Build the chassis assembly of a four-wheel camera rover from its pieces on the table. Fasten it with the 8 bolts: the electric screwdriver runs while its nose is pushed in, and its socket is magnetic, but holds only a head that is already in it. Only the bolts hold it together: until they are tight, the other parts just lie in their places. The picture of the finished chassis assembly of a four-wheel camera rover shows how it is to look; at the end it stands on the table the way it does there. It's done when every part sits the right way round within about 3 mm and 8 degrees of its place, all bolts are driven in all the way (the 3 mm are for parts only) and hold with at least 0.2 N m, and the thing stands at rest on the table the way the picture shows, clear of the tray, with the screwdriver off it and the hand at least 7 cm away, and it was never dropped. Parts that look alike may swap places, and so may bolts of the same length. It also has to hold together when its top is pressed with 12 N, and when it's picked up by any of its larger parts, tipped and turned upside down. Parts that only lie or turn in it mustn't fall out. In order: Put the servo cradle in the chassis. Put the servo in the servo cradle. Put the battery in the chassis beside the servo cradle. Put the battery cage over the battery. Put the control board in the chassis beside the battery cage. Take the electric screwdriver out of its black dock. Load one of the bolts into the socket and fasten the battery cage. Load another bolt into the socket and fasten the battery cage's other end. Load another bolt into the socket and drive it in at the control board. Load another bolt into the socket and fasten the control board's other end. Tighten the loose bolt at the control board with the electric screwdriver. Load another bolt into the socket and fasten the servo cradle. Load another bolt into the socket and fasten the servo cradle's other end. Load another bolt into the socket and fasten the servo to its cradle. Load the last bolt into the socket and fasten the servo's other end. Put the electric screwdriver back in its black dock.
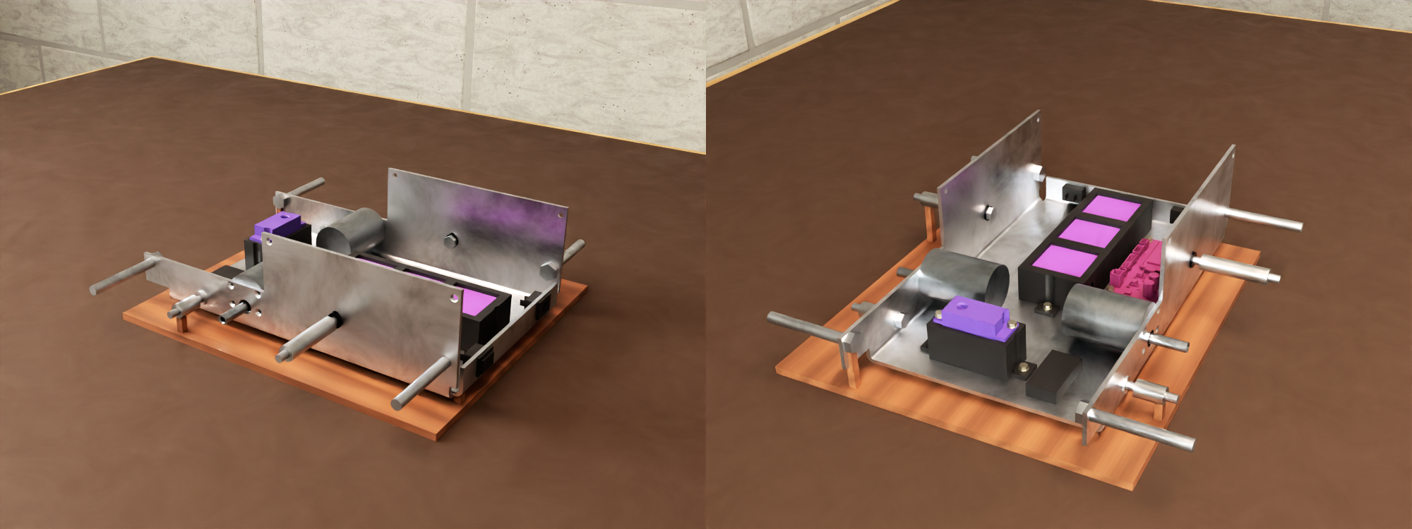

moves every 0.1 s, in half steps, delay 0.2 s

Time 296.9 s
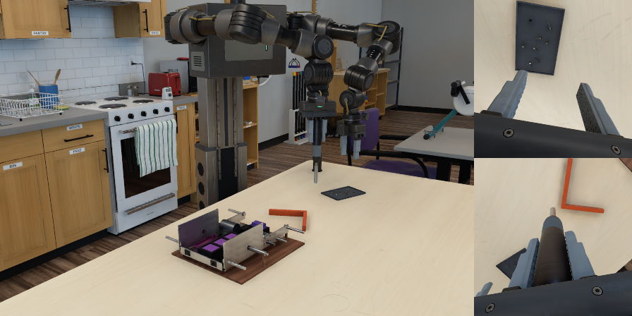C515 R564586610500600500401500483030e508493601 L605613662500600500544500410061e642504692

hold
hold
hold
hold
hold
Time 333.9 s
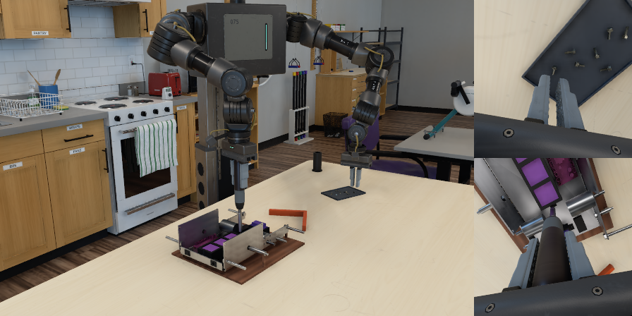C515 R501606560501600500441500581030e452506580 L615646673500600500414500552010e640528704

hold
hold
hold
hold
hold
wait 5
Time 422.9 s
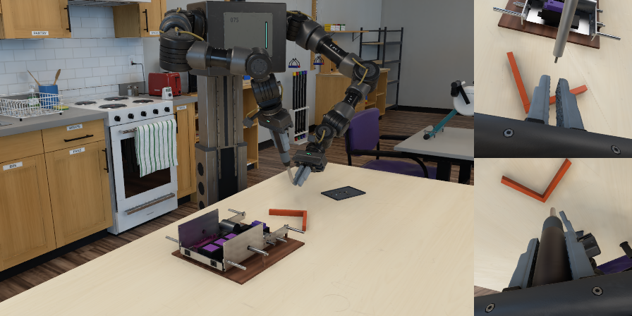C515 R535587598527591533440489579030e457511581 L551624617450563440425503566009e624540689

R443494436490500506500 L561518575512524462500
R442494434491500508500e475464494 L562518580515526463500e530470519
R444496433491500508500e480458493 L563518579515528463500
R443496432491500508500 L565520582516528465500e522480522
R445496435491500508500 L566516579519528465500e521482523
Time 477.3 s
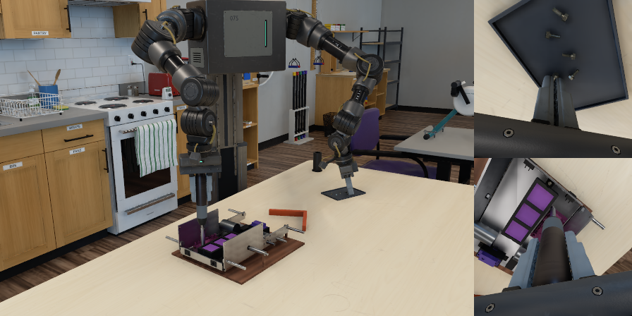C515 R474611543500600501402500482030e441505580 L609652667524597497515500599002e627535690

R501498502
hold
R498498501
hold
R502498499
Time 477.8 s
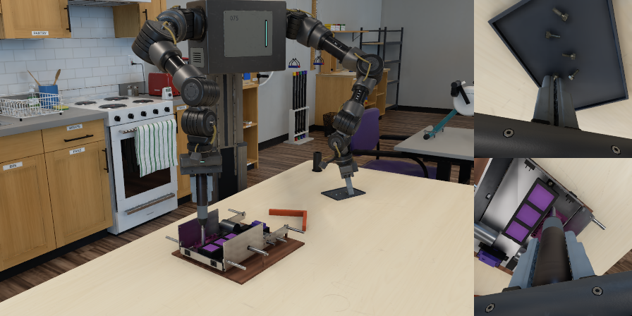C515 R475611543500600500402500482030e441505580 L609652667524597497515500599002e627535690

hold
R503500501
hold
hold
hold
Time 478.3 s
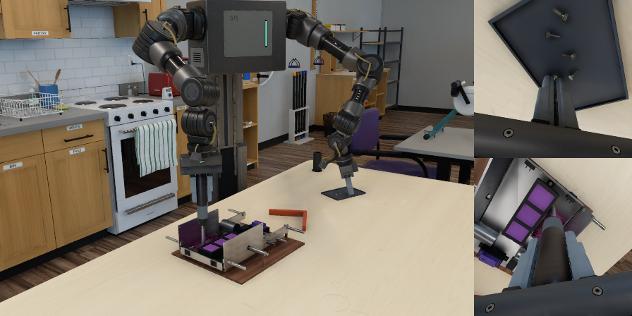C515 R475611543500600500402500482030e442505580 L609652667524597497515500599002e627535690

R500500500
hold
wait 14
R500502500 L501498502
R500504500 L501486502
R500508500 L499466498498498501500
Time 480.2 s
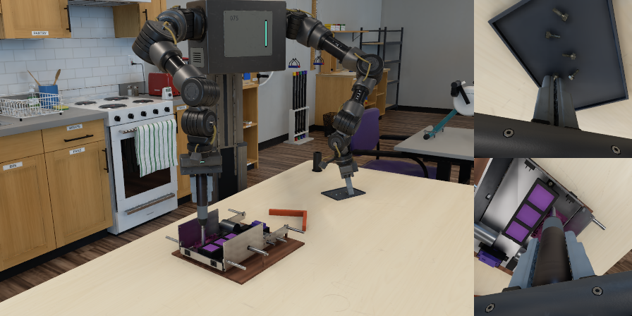C515 R475611543500600500402500482030e442505580 L609651667524597497515500599002e627535690

R500510500 L490450492498496504500
L476444479495490508500
R500508500 L459448462487482513500
L443456448481476518500
R500508500 L436470440481472523500
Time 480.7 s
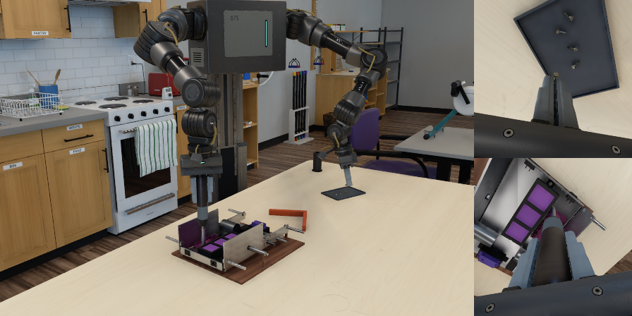C515 R475611543499600500402499482030e442505580 L607642665522598495511502599002e631529690

L432480436481468527500
R500508500 L427488436480468528500
L425490437481470530500
L427490436483470531500
L431490439483470531500
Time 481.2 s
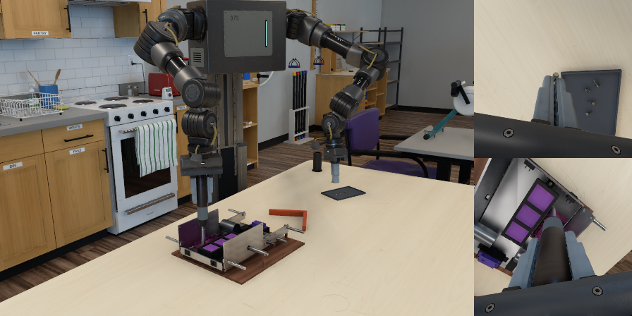C515 R475612543499600501402499482030e443506580 L588634648502598480479520596002e631529690

R498508501 L430488437485470533500
L428488438487470533500
L428490438490472534500
R500506500 L429490440490474534500
R500502500 L436490443492476533500
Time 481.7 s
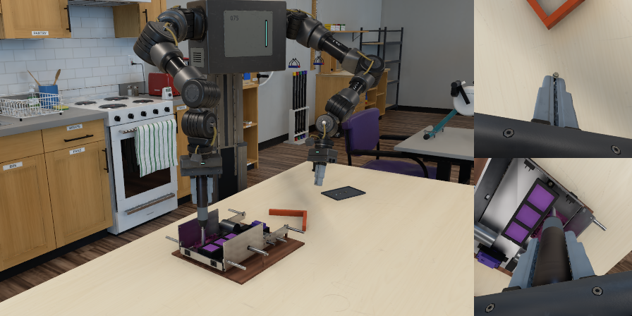C515 R475612543499600500402499482030e442506580 L569631632481592465447520583002e627535690

R500498500 L441490449495478531500
L451492457496480528500
L458494465497484523500
L468494470497488518500
L475496478497492514500
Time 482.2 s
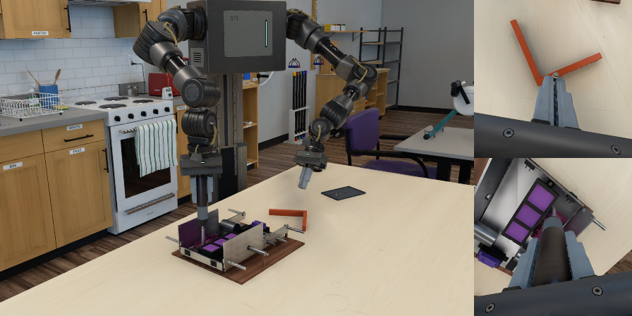C515 R475611543499600500402500482030e442505580 L553629619465582455428506569002e620543689

L482498485499494510500
L488500491500496507500
hold
hold
hold
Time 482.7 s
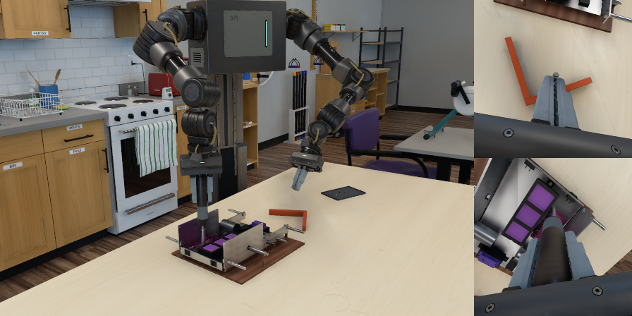C515 R475611543499600500402500482030e442505580 L548628614460578452423500564002e616547689

hold
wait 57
R500496500
R499484503
R499462503 L500498500
R498440501
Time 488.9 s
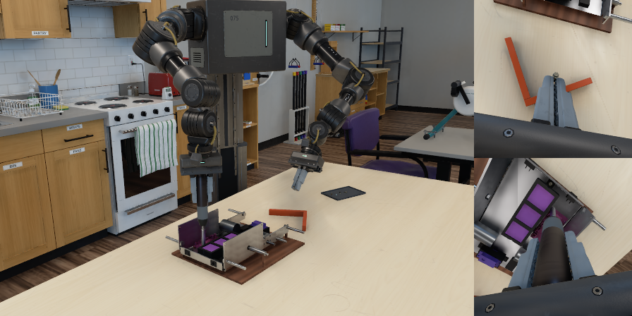C515 R475611543500600500402500482030e442505580 L548628614459578452423499564002e616547689

R499424503
R502408503
R514408512502500499500
R534426529505500497500
R553452545509500495500
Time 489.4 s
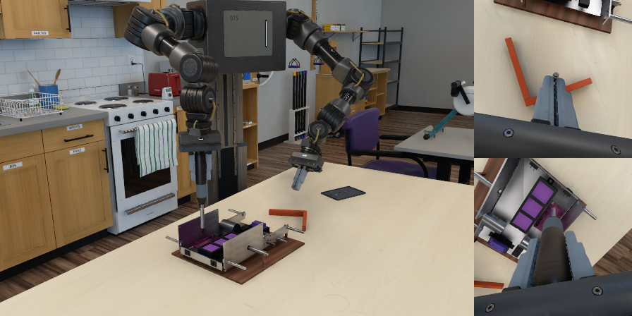C515 R475596543500600500402500482030e436495579 L548628614459578452423499564002e616547689

R563474555511500491500e515486498
R566490560511500491500 Le500496496
R566498563511500491500e518504499
R561500564511500491500 Le503506498
R564492560511500491500
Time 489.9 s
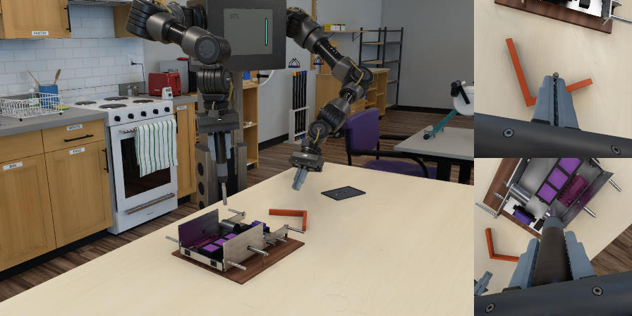C515 R490585557506599508402507483030e437489579 L548628614460578452423499564002e616546689

R567496562511500491500
R566502563511500491500
R567500562511500491500
R566500560511500491500
R567502562511500491500
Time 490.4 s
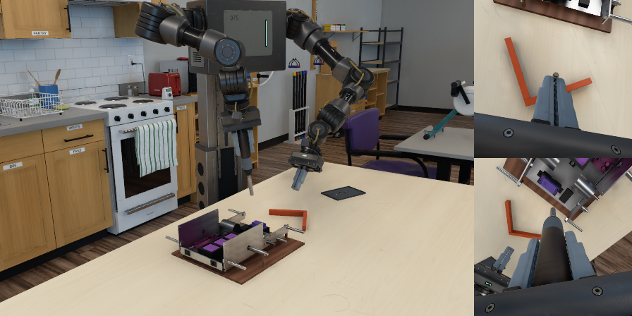C515 R505585571513598517403516484030e443491579 L548628614459578452423499564002e616546688

R566500563511500491500
R564502564511500491500
R560502557509500492500
R554504552509500492500
R548506546508500493500
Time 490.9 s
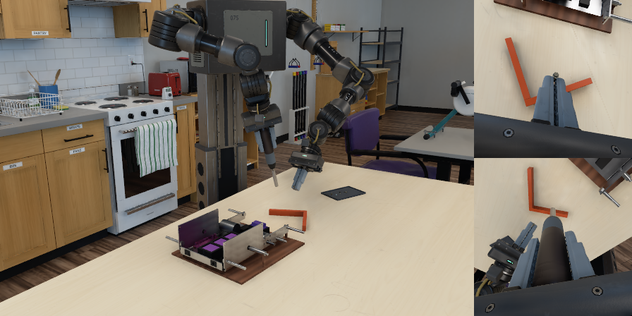C515 R523585588521594526404525486030e452497579 L548628614459578452423499564002e616546688

R540508539506500494500
R531514533504500495500
R521518523
R510514513
R503510505
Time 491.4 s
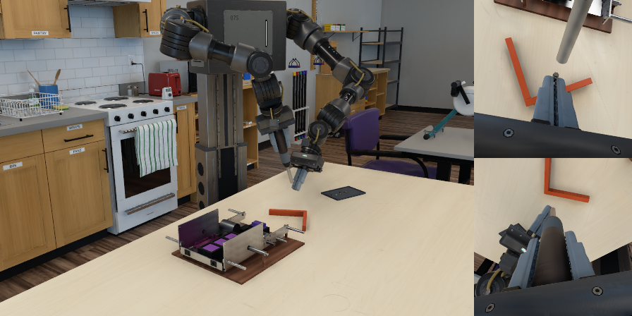C515 R536589600526591532406531488030e460503580 L548628614459578452423499564002e616546688

hold
hold
hold
hold
hold
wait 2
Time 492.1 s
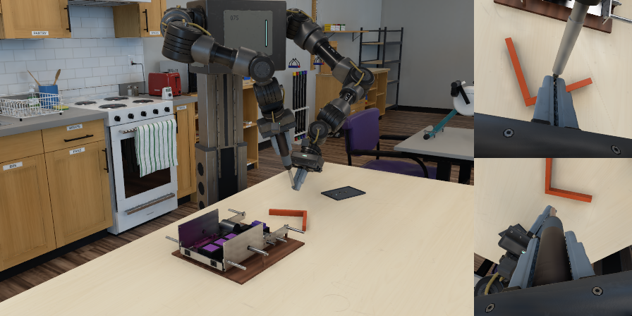C515 R537591601526591532406531488030e461505581 L548628614459578452423499564002e616546688

hold
hold
R501498502
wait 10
L500498500
L499494498
L498492497
L497494499
L497494499
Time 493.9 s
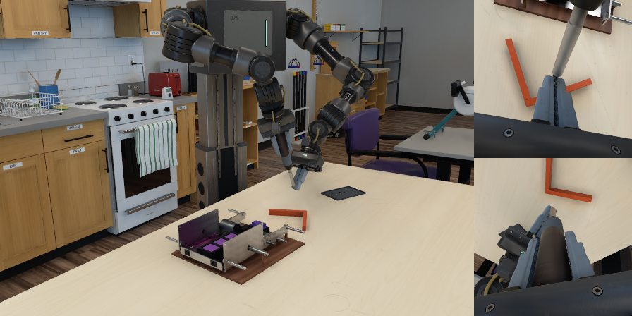C515 R537591601526591532406531488030e461505581 L548627614459578452423500564002e616546688

L499496498
hold
R498498501502500499500
L502496499
L501496502
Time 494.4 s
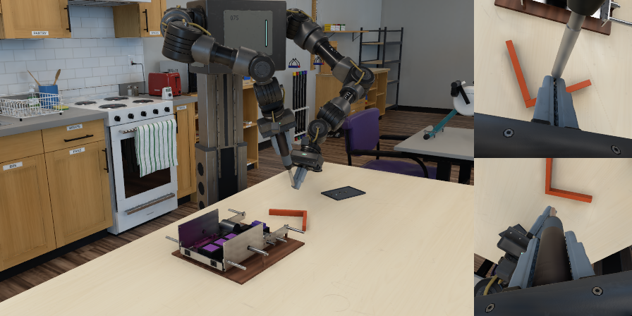C515 R537591601526591532406531488030e461505581 L548626613460578452423499564002e616546688

L499498503
L497498502
L497500502
L496500500
L496498498
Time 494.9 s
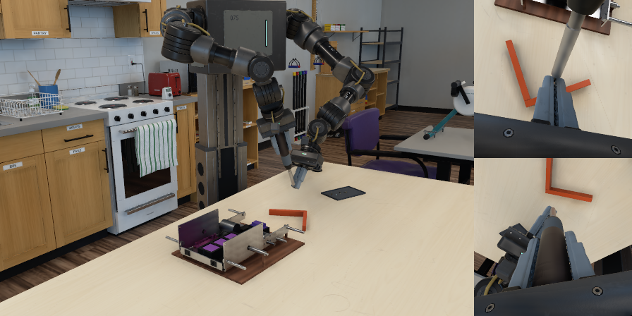C515 R537591601526591533406532488030e460505581 L547626614460578452423500564002e616546688

L499496498
R501498502503506501500 L502494499
R502500503508532509500
R501500502517558520500
R501500502524578528500e499514503
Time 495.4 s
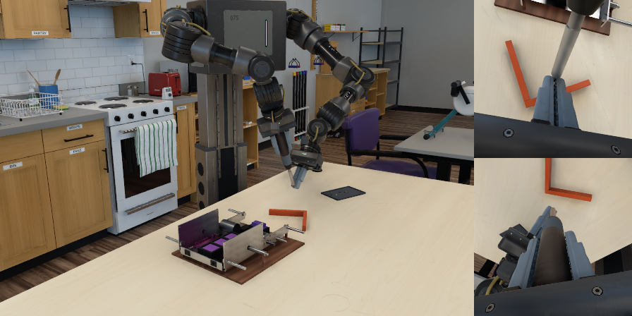C515 R537591601526591533405530492030e461505581 L547626613460578452423499564002e616546688

R501502502526588531500
R499500503526590531500
R498500501525582530500
R501498502520568525500
R501498502513548518500
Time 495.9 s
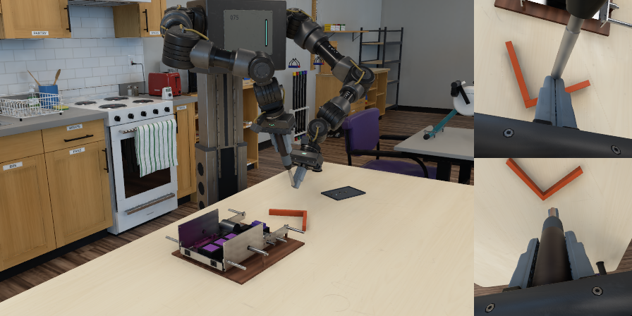C515 R537591601527591532423500563030e460509582 L547626613459578452423499564000e616545688

R501498502506518506500
R499500503501494497500 L500498500
R499498503498490497500
R499498503499494498500
hold
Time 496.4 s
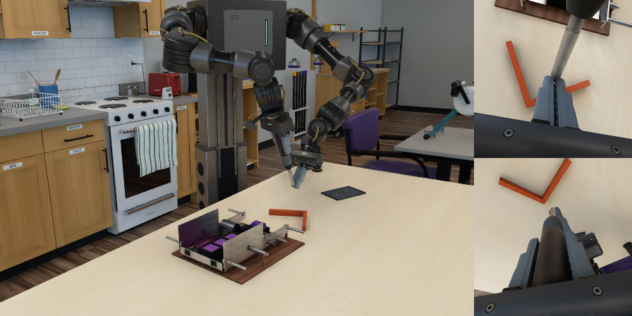C515 R537591601527591532441489580030e460512582 L547626613460578452423499564002e616545688

hold
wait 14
L500498500500500500514
L499500498500500500508
hold
L498500501
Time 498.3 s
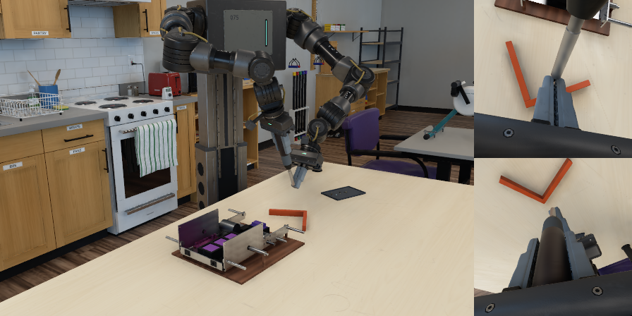C515 R537591601526591532440490579030e460512582 L547626613460578452423499564007e616545688

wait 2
R500498500
R498490497 L503494505500498500500
R494478494 L507486512501496502500
R484470484498500501500 L514486520508488505500
R470472474495500503500 L521494523515478510500
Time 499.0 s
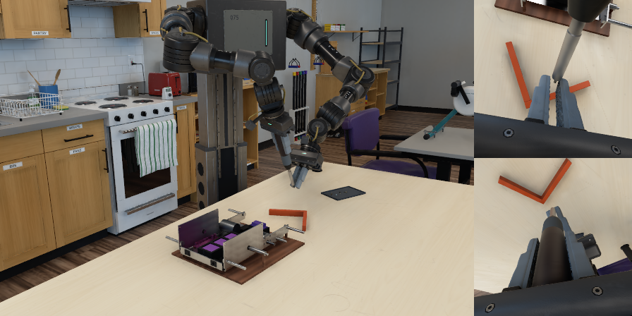C515 R537590601526591533439489579030e460511582 L547625613460578452423499564009e616545688

R456478461492500507500e471468490 L522500524523466514500
R442484451491500508500 L524504528527458519500
R437490445489500509500 L526506529528454520500
R439492445487500510500 L528508527528452520500
R439494448487500513500e476466495 L526510529530450519500
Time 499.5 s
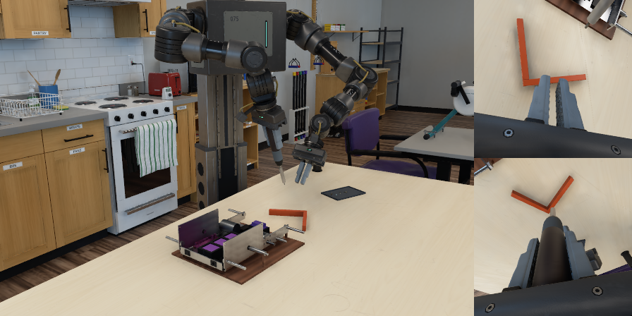C515 R530585594523593529440491579030e453505580 L552624618462581454413485546009e621546693

R439492448487500510500e476456495 L526508531529450518500
R438492446487500510500 L527506530528450516500e505504520
R437494445487500510500e473474498 L527510530528448516500
R436498447488500512500 L525510530526448517500
R438494444487500510500e478466499 L526506524525446515500
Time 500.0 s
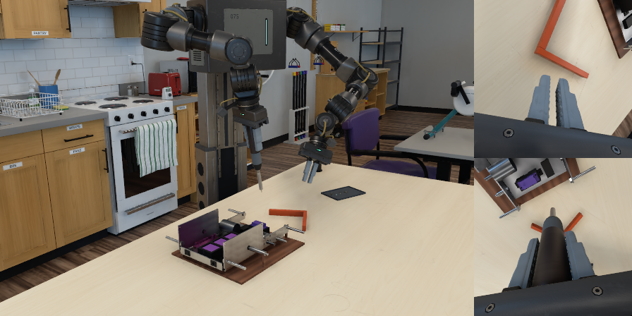C515 R513583580514597518440494580030e445496579 L559625626467586461407463497009e622547699

R436504447487500510500 L526510529527446514500e503510517
R439508448487500510500e481484500 L525506527524446513500
R445528454487500510500 L525508530523446512500
R460544461490500506500 L527504526523446512500
R472564480494500506500 L527510530523444512500
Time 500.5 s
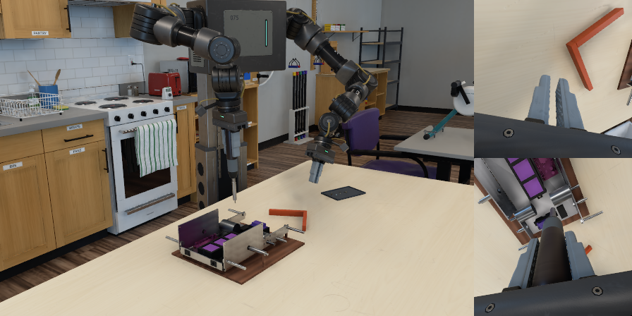C515 R494585564503600506441498581030e439492579 L567628634473591468431458441009e623550705

R489564493 L528506527522444510500
R498558501 L526506529522444510500
R500546504 L526506529521444508500
R499534503 L527506530520444507500
R498524501 L529506529520444507500e506508510
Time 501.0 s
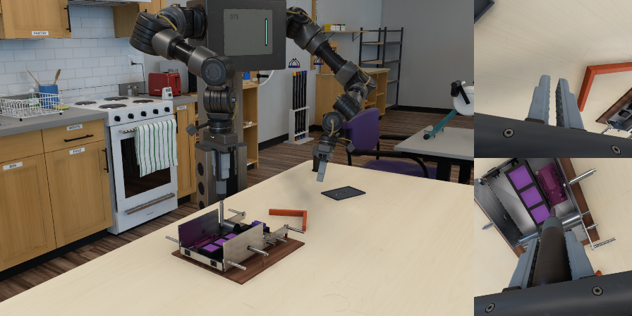C515 R488598558500600501441499581030e440499580 L573630641478594474470468410009e624552710

R500512500 L528506527517442506500
L528506527517442506500
L527508530517442506500
L526510531518442503500
L526508531517440501500
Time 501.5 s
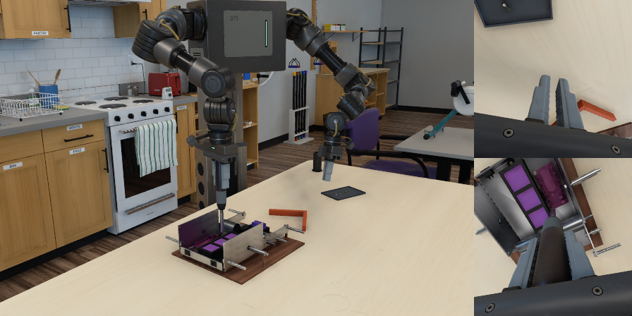C515 R488606558500600500441500581030e441504580 L582632649484597481527486405009e625554714

L526506529514440501500
L526510529514442501500e510492508
R500498500 L526512529514442501500e513488502
L528510527513442499500
L528512527512440497500e513490502
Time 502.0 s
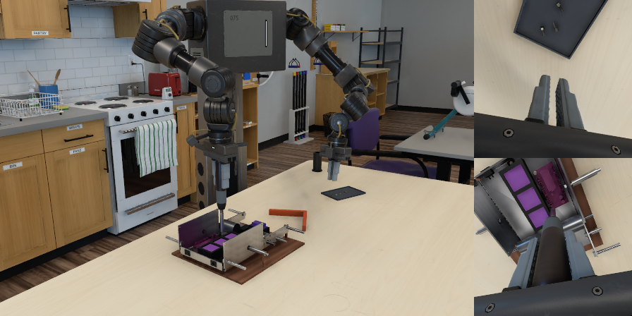C515 R488606558500600500441500581030e441504580 L589634657491599489573499432009e625555717

L528514527510442497500
L527516526510444497500
L521518527510450497500
L518518522507456496500
L516522519505466497500
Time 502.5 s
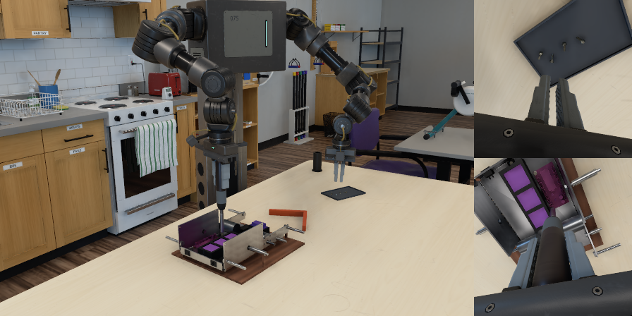C515 R488606558500600500441499581030e441504580 L596638664497600496598502480009e627553719

L512528512503476498500
L506530506502486499500
L500526504
L501516502
L500506500499500498500
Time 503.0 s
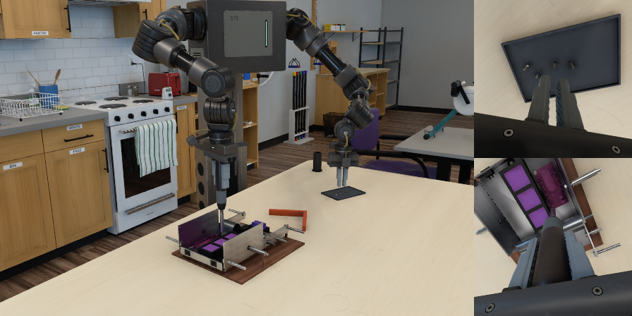C515 R488606558500600500441500581030e441504580 L600643668500600500600500507009e625556721

hold
hold
hold
hold
hold
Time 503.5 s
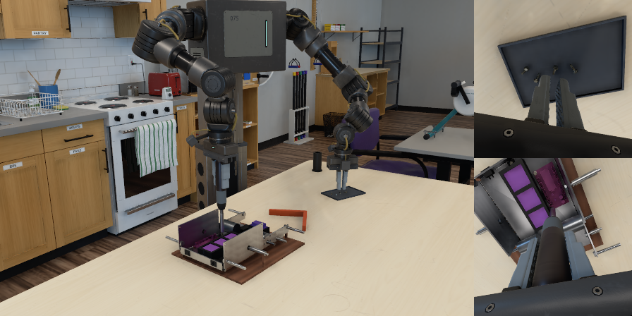C515 R488606558500600500441500581030e441504580 L600646668500600500600500509009e624557721

hold
hold
hold
hold
hold
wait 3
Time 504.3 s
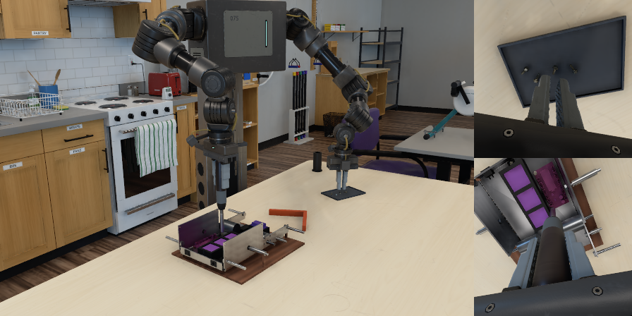C515 R488606558500600500441500581030e441504580 L600646668500600500600500509009e624557721

hold
hold
hold
hold
hold
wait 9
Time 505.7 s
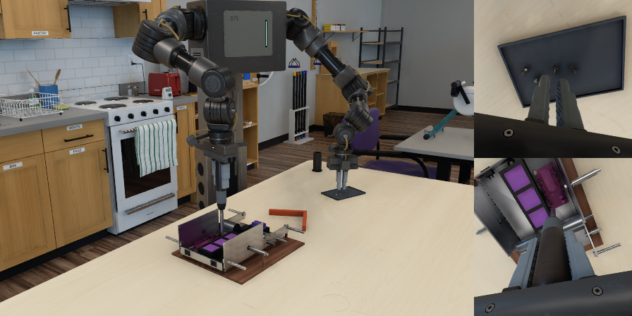C515 R488606558500600500441500581030e441504580 L600646668500600500600500509009e624557721

hold
hold
hold
hold
hold
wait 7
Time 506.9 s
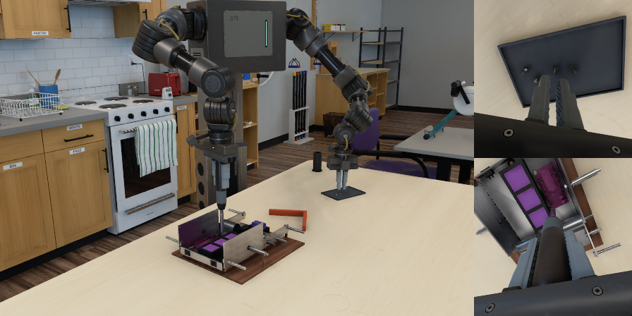C515 R488606558500600500441500581030e441504580 L600646668500600500600500509009e624557721

hold
hold
hold
hold
hold
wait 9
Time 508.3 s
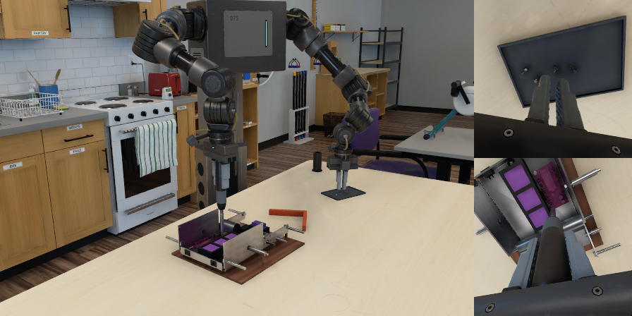C515 R488606558500600500441500581030e441504580 L600646668500600500600500509009e624557721

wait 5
R499500503 L501502502
R499506503 L501516502500502500500
R501510502 L501528502
R503510501 L500524500500502500500
R503508501 L500516500
R503504501 L498510501
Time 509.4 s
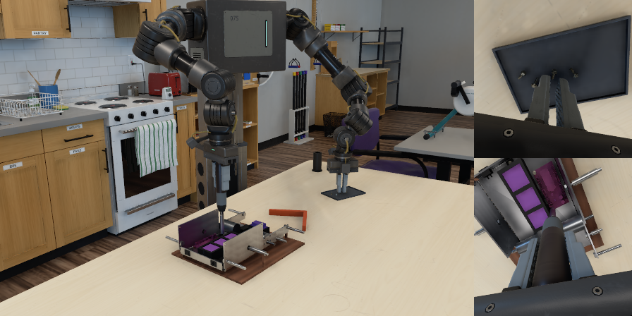C515 R488607558500600500441500581030e441505580 L600650668500600500600500508009e623558721

R501502502 L498508501500500500491
R501502502
R501502502
R500500500
hold
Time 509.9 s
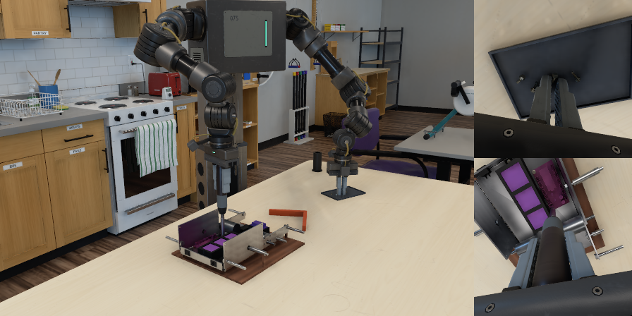C515 R488609559500600500441500581030e442506580 L600652668500600500600500507002e622559721

hold
R500500500
R502500499
R503500501
R502500503
R499500503
hold
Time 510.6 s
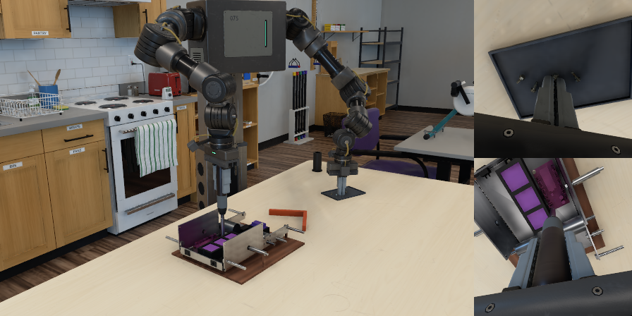C515 R488609558500600500441499581030e442506580 L600652668500600500600500507002e622559721

R499500498
hold
R502498499
hold
hold
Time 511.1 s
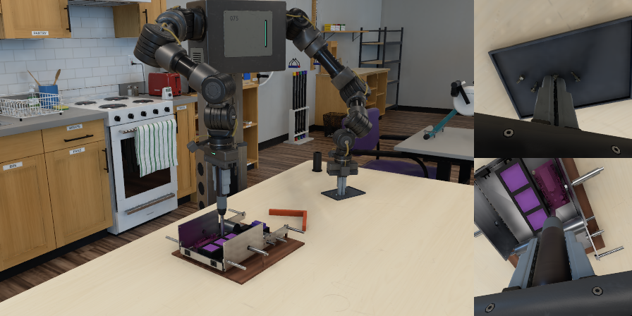C515 R488610558500600500441500581030e442507580 L600652668500600500600500507002e622559721

hold
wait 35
R502500499
R503502501
R501502502
R498502501
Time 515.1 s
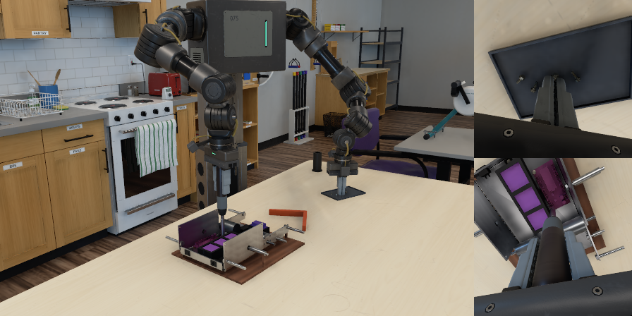C515 R488610558500600500441500581030e442507580 L600652668500600500600500507002e622559721

R500500500
hold
hold
R501498502
hold
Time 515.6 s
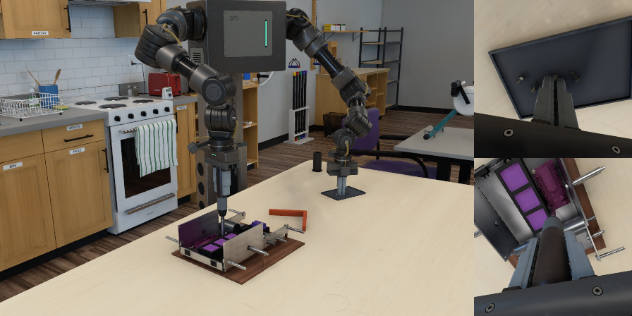C515 R488611558500600500441500581030e443507580 L600652668500600500600500507002e622559721

R498498501
hold
R499498498
hold
R501500502
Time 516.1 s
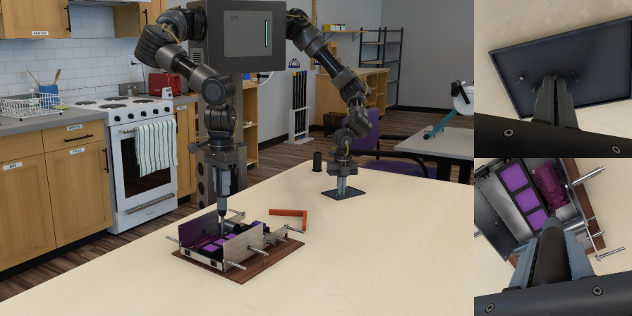C515 R488611559500600500441500581030e442507580 L600652668500600500600500507002e622559721

hold
hold
hold
hold
hold
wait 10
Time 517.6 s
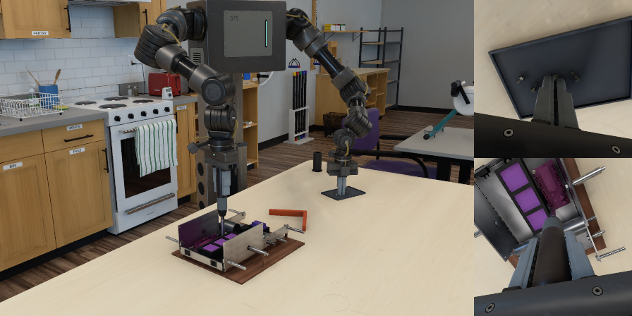C515 R488611559500600500441500581030e442507580 L600652668500600500600500507002e622559721

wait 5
L500502500
R500502500 L500494500
R500506500 L500480500
R500508500 L497462495498508501500
R500510500 L491450489497518502500e521478492
R500510500 L485450483495532503500
L480458479491544505500
